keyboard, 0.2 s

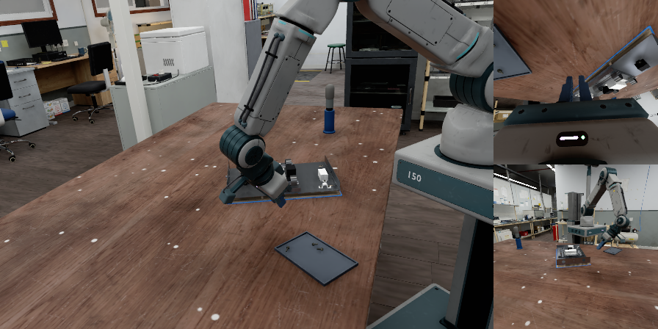R 42 438 781, 31 82 48, -63 -20 75, 11. Base. Camera 497, -3 40 92, 100 7 0

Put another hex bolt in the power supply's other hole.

> d7 s14 i3 q7 l3
